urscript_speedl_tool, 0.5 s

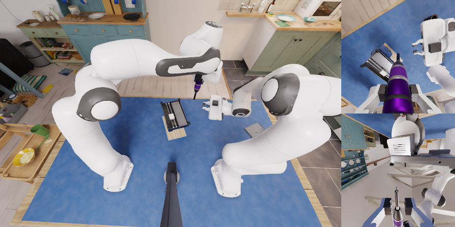R 241 681 520, -97 6 23, -23 -3 -97, 22. L 164 477 543, -1 100 1, 89 1 -46, 37. Camera 901, 0 83 55, 100 0 0

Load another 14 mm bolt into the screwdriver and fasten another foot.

speedl(in_tool([0.069, -0.010, -0.189, 0.23, 0.61, 0.22]), a=5) # right
rq_move(255) # right
speedl(in_tool([-0.005, -0.189, 0.053, 0.00, 0.00, 0.00]), a=5) # left
rq_move(255) # left
